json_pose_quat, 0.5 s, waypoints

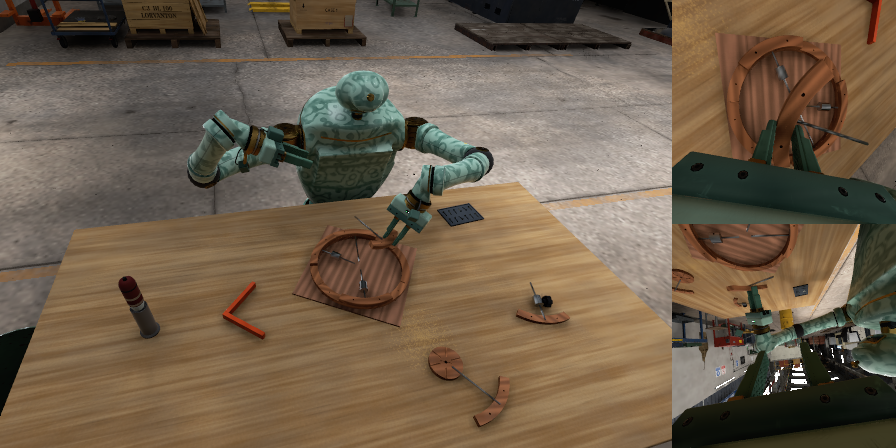R 490 -235 1130, 3 91 -42, -100 0 -8, 44. L 599 0 911, 1 -39 -92, -73 -63 26, 23. Base. Camera 1286 -383 1631, -71 22 -66, 24 97 6
{"right": {"position": [0.490, -0.235, 1.130], "rotation": [0.405, -0.612, 0.578, 0.357], "gripper": 0.044}, "left": {"position": [0.599, 0.000, 0.911], "rotation": [0.180, 0.900, -0.389, 0.084], "gripper": 0.023}, "base": [0.000, 0.000, 0.000]}

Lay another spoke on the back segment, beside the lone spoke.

{"left": {"position": [0.647, 0.034, 0.844], "rotation": [0.013, 0.957, -0.290, 0.005], "gripper": 0.000}}
